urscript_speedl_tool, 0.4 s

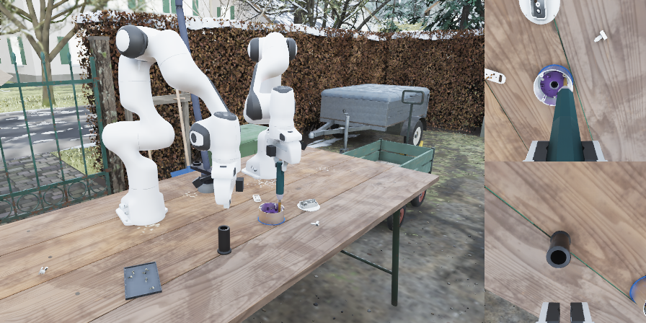R -50 456 1017, 0 100 0, 11 0 99, 9. L 140 400 1219, 0 100 0, 43 0 -90, 28. Camera 1387, 0 30 95, 100 0 0

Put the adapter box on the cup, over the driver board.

speedl(in_tool([0.000, 0.000, 0.000, 0.00, 0.00, 0.00]), a=5) # right
rq_move(224) # right
speedl(in_tool([0.000, 0.002, -0.027, 0.00, -0.01, 0.00]), a=5) # left
rq_move(254) # left
